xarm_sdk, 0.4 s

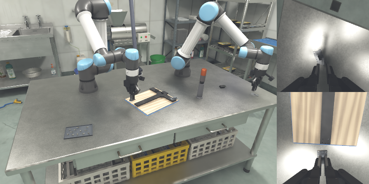R 431 -186 91, 0 -1 -100, 93 36 -1, 7. L 571 701 62, 0 0 -100, 33 -94 0, 17. Camera 1451 -521 700, -82 31 -48, 35 94 0
right.set_servo_cartesian([430.8, -185.5, 91.1, -179.6, 0.5, 111.0])
right.set_gripper_position(65)
left.set_servo_cartesian([571.1, 701.4, 61.7, 180.0, 0.1, 19.4])
left.set_gripper_position(171)

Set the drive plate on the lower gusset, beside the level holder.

right.set_servo_cartesian([431.6, -156.8, 68.7, -180.0, 0.1, 108.0])
right.set_gripper_position(2)
left.set_servo_cartesian([571.0, 701.6, 61.8, 179.9, 0.0, 19.4])
